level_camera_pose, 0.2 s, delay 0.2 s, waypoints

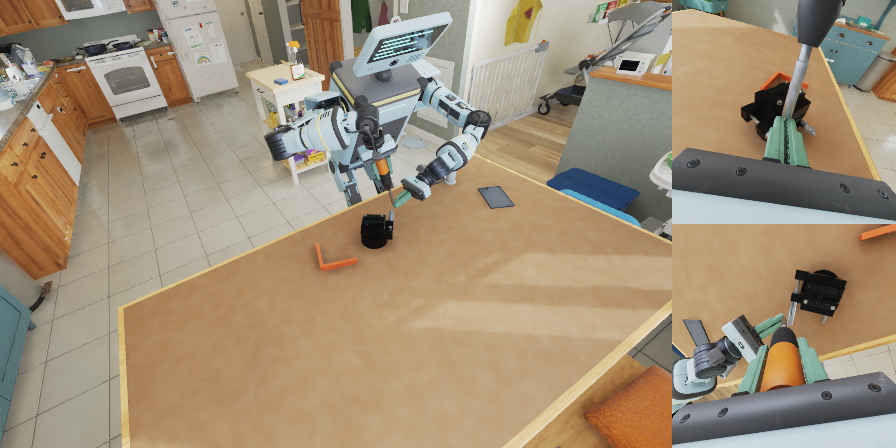R 102 579 967, 23 96 12, -95 25 -20, 36. L 148 730 991, -81 37 -44, -48 0 88, 3. Base. Camera 1617, -7 63 77, 99 11 0
R526645492523596512405525480036 L537683498419537456452500588003 B500500500

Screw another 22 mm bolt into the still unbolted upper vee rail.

R526645492523597512403523503000 L537683498419538455452501588000
